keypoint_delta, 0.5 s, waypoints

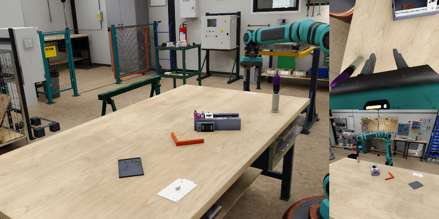R 454 384 1703, -8 98 -18, -100 -8 0, 49. Base. Camera 1361, -1 30 95, 100 5 0

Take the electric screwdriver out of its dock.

R612454536521501533500506527 B500500500
